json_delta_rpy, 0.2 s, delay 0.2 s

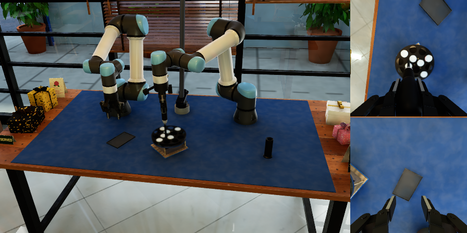R 434 -305 950, 1 0 -100, 0 -100 0, 52. L 466 -9 1035, -1 3 -100, -97 -26 0, 34. Camera 2000 385 1867, -85 -19 -49, -19 98 -4

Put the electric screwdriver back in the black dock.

{"left": {"position": {"x": -0.3, "y": 37.1, "z": 10.0}, "grip": 0.28}}
